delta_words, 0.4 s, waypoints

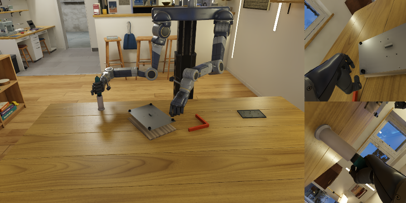R -413 530 1231, -81 9 -59, 59 14 -79, 0, tips 35 60 106, 20 38 72, 5 39 73, -10 35 70, -22 34 68. L 121 583 1000, -1 100 1, 60 0 80, 14, tips 18 -26 106, 17 -68 108, 7 -44 74, -10 -40 66, -21 -39 60. Base. Camera 677, -1 44 90, 100 2 0

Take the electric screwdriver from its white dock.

R right 1 away 1 tipaway 0t500504497i501506489m501502488r500504485l501506483 L right 0 open 1t500500500i500500500m500500500r500500499l500500500 B500500500
